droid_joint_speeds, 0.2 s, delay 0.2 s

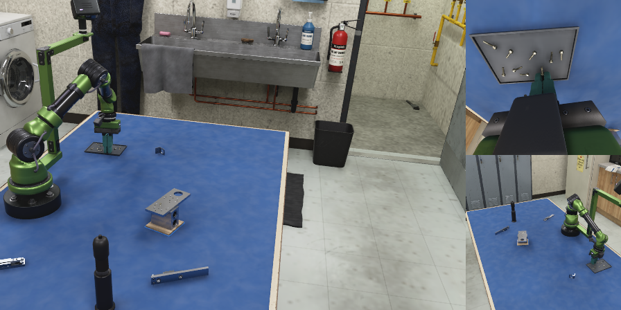R joints -52 50 41 92 -58 73 -12, 81 434 19, 2 -15 -99, 99 15 0, 6. Camera 770 -1210 832, -10 90 -42, 99 14 6

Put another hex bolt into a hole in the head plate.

[0.14, -0.14, -0.16, 0.15, -0.41, 0.26, -0.33, 1.00]
